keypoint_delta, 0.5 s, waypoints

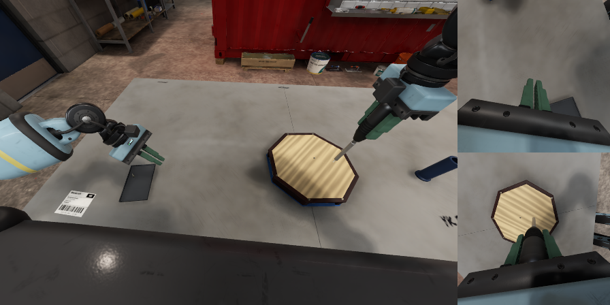R 338 261 263, 0 100 0, -8 0 -100, 36. L -233 427 278, 53 85 -4, -42 22 -88, 5. Base. Head 5 54. Camera 537, 0 81 59, 100 0 0

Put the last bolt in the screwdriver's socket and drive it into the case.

R604536498497500464503499536 L444506498411530505427534507 B500500500
